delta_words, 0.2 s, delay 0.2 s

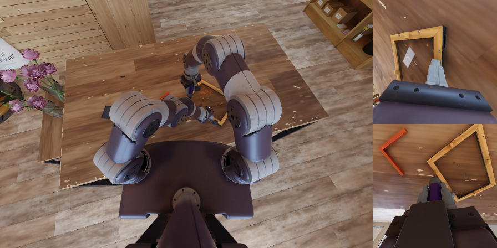R 22 702 492, -1 100 0, 86 1 51, 31. L 158 855 398, 50 82 28, -61 56 -56, 0. Base. Head 0 68. Camera 889, 0 93 37, 100 0 0

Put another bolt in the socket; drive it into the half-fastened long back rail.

R down 5 tipaway 0 close 31 L right 0 open 1 B500500500
